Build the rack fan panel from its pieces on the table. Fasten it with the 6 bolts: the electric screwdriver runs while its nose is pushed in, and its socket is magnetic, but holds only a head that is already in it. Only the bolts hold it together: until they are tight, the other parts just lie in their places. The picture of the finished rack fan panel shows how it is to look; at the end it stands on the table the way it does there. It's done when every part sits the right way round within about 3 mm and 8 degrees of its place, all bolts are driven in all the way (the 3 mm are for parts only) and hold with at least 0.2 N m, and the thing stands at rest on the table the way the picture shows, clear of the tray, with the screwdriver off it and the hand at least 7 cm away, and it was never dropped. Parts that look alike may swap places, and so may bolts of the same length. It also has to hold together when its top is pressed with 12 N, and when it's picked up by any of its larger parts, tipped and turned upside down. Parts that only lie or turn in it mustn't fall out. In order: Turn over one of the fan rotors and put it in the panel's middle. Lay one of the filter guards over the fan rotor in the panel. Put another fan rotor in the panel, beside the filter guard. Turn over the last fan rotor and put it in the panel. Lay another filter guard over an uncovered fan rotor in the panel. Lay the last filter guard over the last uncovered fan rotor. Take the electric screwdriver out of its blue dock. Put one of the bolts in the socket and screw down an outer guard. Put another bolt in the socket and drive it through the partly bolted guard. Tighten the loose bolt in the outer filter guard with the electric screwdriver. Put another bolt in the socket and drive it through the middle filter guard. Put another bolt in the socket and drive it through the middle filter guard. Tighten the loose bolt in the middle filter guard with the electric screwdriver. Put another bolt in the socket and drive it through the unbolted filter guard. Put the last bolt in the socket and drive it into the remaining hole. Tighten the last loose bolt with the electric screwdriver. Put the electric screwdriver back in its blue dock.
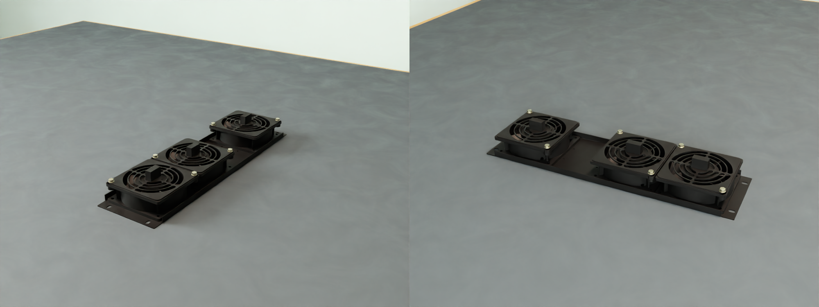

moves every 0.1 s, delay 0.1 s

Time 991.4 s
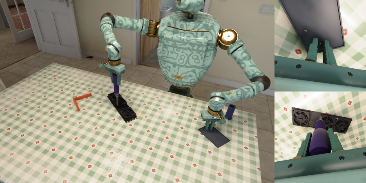C535 R469651485499600500420499560037e455577553 L607701440500600499400500502014e673637467

hold
hold
hold
hold
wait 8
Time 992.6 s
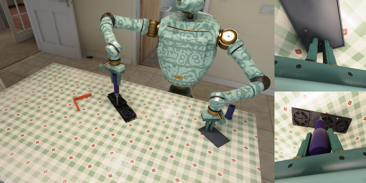C535 R469651485499600500420499560037e455577553 L607701440500600499400500502014e673637467

hold
hold
hold
hold
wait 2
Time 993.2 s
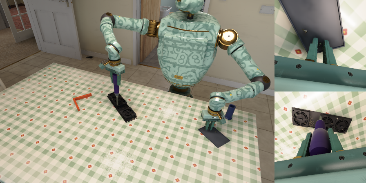C535 R469651485499600500420499560037e455577553 L607701440500600499400500502014e673637467

hold
hold
hold
hold
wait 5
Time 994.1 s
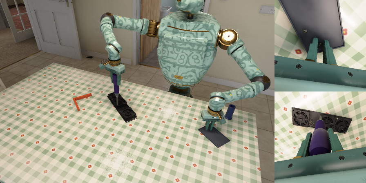C535 R469651485499600500420499560037e455577553 L607701440500600499400500502014e673637467

hold
hold
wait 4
R501499501
hold
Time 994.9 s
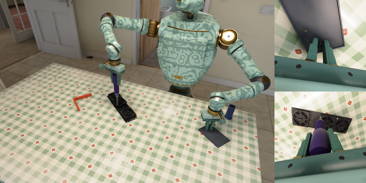C535 R469651485499600500420499560037e455577553 L607701440500600499400500502014e673637467

R501499501
R501499501
R500500501
hold
R500500500
